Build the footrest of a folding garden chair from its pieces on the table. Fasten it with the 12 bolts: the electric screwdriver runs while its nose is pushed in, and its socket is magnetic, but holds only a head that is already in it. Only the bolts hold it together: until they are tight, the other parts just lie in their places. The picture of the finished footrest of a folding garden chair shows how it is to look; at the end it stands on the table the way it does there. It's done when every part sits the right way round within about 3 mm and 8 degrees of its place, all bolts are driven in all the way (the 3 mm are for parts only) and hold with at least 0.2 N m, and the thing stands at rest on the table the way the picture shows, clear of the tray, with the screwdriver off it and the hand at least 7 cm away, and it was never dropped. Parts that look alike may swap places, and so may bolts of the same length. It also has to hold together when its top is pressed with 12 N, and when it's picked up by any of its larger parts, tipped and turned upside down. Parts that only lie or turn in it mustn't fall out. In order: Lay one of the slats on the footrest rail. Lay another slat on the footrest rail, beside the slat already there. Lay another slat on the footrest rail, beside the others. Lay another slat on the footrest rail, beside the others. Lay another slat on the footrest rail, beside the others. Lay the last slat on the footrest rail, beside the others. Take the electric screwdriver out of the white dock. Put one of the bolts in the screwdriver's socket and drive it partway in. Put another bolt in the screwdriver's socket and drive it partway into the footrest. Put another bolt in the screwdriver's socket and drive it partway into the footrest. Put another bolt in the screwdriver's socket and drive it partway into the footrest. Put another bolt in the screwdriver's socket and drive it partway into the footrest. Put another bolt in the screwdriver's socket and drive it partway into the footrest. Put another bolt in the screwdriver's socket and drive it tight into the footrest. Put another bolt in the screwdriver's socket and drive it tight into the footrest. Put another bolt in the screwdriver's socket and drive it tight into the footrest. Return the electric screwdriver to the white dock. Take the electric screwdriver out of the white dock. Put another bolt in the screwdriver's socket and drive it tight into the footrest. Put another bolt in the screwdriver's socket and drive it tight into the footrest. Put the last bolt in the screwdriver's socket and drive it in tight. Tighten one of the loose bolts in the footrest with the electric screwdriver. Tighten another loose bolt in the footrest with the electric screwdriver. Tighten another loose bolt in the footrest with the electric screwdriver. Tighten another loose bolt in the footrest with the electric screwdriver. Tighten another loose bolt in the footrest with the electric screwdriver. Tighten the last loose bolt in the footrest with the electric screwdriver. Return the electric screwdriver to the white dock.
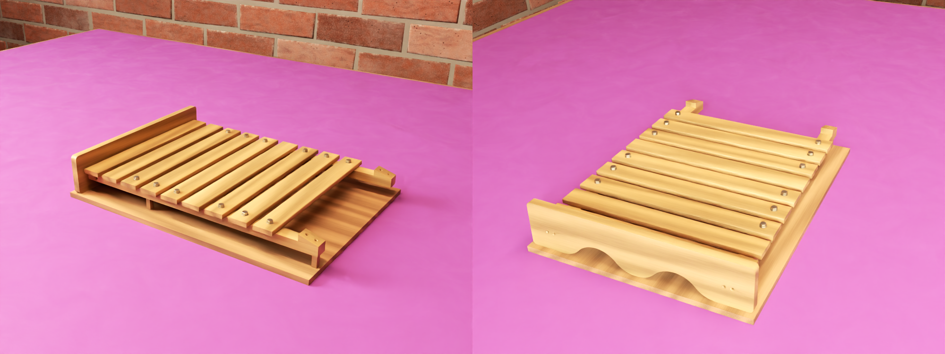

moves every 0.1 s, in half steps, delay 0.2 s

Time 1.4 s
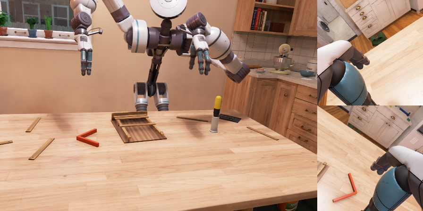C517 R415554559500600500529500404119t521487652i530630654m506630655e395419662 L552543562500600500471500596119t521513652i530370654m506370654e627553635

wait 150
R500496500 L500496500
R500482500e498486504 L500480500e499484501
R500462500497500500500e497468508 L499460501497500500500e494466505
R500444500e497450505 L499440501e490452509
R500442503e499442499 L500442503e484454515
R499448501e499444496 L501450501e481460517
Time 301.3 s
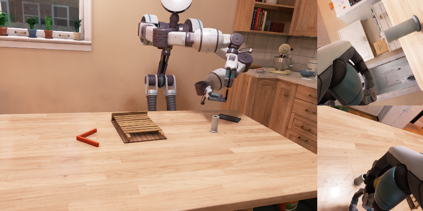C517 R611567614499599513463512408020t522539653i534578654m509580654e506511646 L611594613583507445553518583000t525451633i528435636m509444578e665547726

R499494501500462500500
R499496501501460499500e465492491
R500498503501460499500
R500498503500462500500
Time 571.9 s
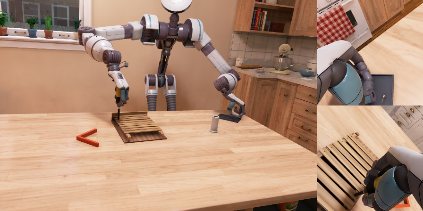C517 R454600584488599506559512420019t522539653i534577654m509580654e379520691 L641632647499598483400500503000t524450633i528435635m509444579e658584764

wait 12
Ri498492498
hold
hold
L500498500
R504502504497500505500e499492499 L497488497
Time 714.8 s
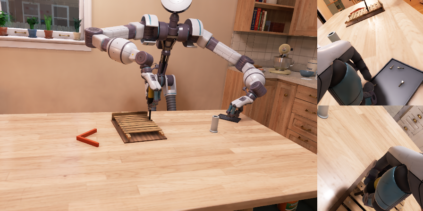C517 R497601594486599507559514420019t521539653i533577654m509580654e396520673 L632631642482598509585511551000t524456633i527428636m508446592e677553754

L498502504
hold
hold
hold
hold
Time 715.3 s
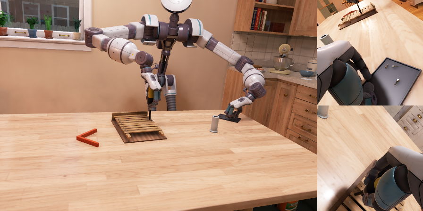C517 R497601594486599507559514420019t522539653i533577654m509580654e396520673 L631632643483598510587511548000t524456633i527427636m508446593e676554753

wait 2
L500502500
L500506500
L499510501
L500510503
L501510501
L500510500
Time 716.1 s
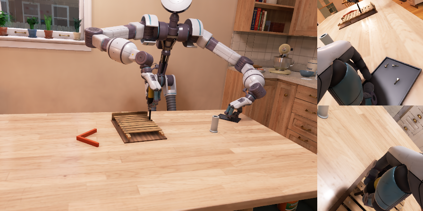C517 R497601594486599507559514420019t522539653i533577654m509580654e396520673 L631633643482598510587511548000t524456633i527427636m508446593e676555753

L500508500
L500506500
hold
Lt500501501
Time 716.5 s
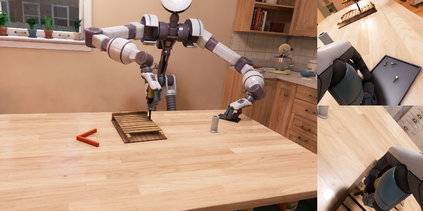C517 R497601594486599507559514420019t522539653i533577654m509580654e396520673 L631635643482598510587511548000t524456633i527427636m508446593e676556753

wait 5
Lt500498501i500503500
Lt500496501i500505500
Li500505500
Lt500496500i501505500
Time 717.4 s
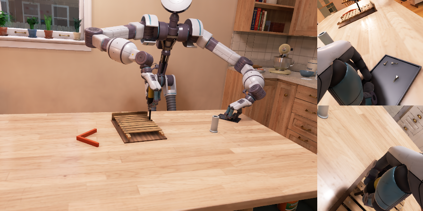C517 R497601594486599507559514420019t522539653i533577654m509580654e396520673 L631635643483598510587510548000t524455633i527429636m508446593e676555753

Lt500497500i501504500
Lt500497500
L499502501t500501500i500502499
Lt500498499i500504498m500500498
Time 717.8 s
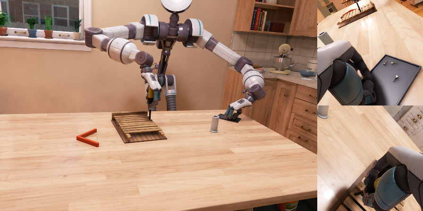C517 R497601594486599507559514420019t522539653i533577654m509580654e396520673 L631635643483598510587510548000t524451633i528433636m508446593e676556753

Lt501497498i501505497m501501496
hold
Lm500500496
Lm500500496
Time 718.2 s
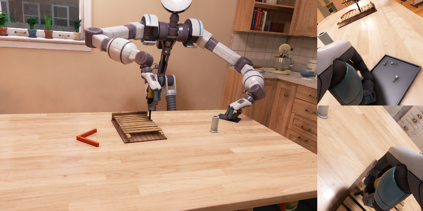C517 R497601594486599507559514420019t522539653i533577654m509580654e396520673 L631635643483598510587510548000t524451633i528434635m509447590e676556753

Li500504498m500500496
Lm500500496
Lm500500496
Lm500500496
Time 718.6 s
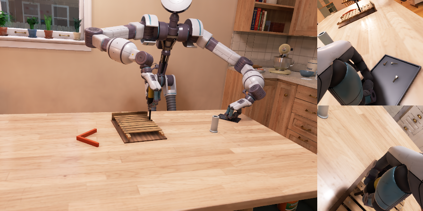C517 R497601594486599507559514420019t522539653i533577654m509580654e396520673 L631635643483598510587510548000t524451633i528434635m509447585e676556753

L500498500m500500496
L500492500m500499497e504490499
L501486501
L501480501m500498499
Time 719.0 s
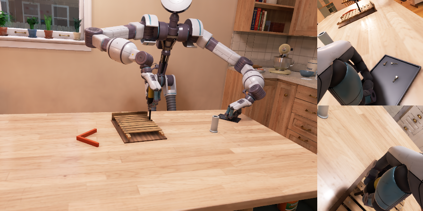C517 R497601594486599507559514420019t522539653i533577654m509580654e396520673 L631635643483598510587510548000t524451633i528434635m509446580e676555753

L500484500
Lm500499499
hold
hold
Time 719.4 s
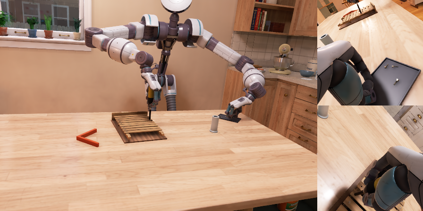C517 R497601594486599507559514420019t522539653i533577654m509580654e396520673 L631632643483598510587510548000t524451633i528434635m509444579e677553753

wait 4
L501498499
L505492493
L509484484
L514478477
L516476473
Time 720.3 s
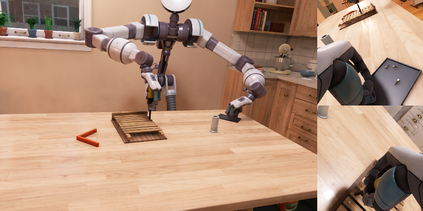C517 R497601594486599507559514420019t522539653i533577654m509580654e396520673 L632631642483598510587511548000t524451633i528434635m509444579e676553752

L514476471
L513476472
L511480477
L508488482
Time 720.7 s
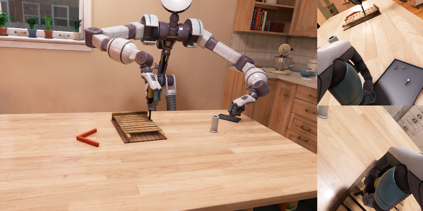C517 R497601594486599507559514420019t522539653i533577654m509580654e396520673 L635626636482598510587511548000t524451633i528434635m509444579e675552747

hold
L501498499
hold
hold
